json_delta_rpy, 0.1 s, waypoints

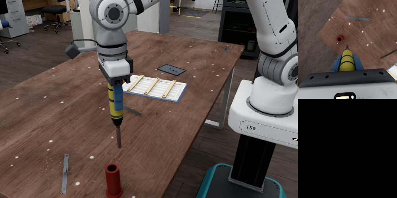R 519 -367 276, 0 0 -100, -64 -77 0, 34. Base. Camera 968 -45 603, -77 -39 -51, -45 89 0

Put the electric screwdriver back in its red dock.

{"arm": {"position": {"x": 55.4, "y": 10.1, "z": -14.0}, "rotation": {"roll": -0.1, "pitch": -0.3, "yaw": 4.1}, "grip": 0.01}, "base": {"forward": 0.1, "left": 0.0, "turn_left": 0.0}}
